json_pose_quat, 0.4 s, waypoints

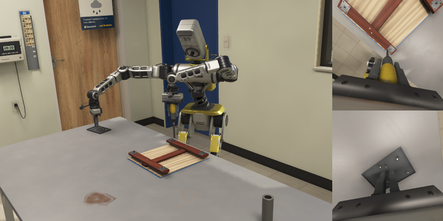R 350 -619 801, 0 0 -100, -66 -75 0, 10. L 453 -17 951, 1 0 -100, 0 -100 0, 34. Base. Camera 2179 682 1529, -88 -38 -29, -38 92 -5
{"right": {"position": [0.350, -0.619, 0.801], "rotation": [0.001, 0.937, -0.350, -0.002], "gripper": 0.010}, "left": {"position": [0.453, -0.017, 0.951], "rotation": [0.000, 1.000, 0.000, 0.004], "gripper": 0.034}, "base": [0.000, 0.000, 0.000]}

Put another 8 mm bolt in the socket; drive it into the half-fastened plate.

{"left": {"position": [0.453, -0.017, 0.945], "rotation": [0.000, 1.000, 0.001, 0.004], "gripper": 0.000}}
